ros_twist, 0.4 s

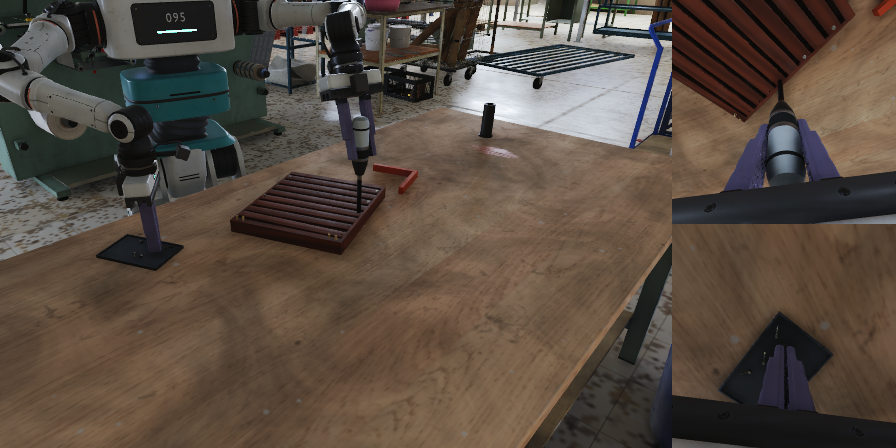R 547 -201 23, 0 0 -100, 94 -33 0, 2. L 655 237 182, 34 0 -94, -1 100 0, 37. Base. Camera 1524 -322 559, -77 44 -47, 49 87 0

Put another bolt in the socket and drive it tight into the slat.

right_twist: {linear: {x: -0.032, y: 0.050, z: 0.052}, angular: {x: 0.43, y: -0.03, z: 0.10}}
right_gripper: {position: 0.000}
left_twist: {linear: {x: 0.000, y: 0.000, z: -0.007}, angular: {x: 0.00, y: 0.00, z: 0.00}}
left_gripper: {position: 0.000}
cmd_vel: {linear: {x: 0.000, y: 0.000}, angular: {z: 0.000}}
